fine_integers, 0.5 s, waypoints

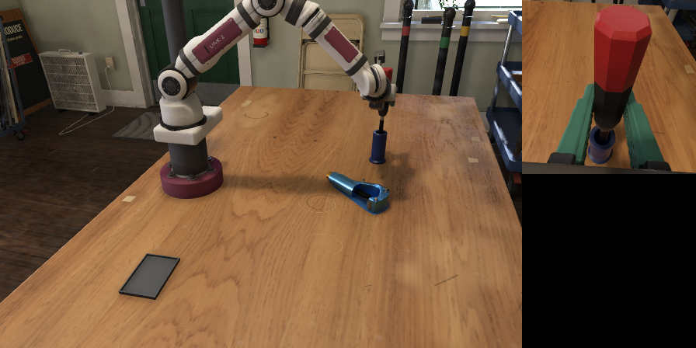R 487 255 176, 13 85 -50, 99 -15 0, 28. Camera 508 -885 581, -29 82 -49, 95 30 -5
48668,25483,17557,-17196,-14877,-9918,2762

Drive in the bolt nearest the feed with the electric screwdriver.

48368,21669,23851,-17757,-14448,-10173,15
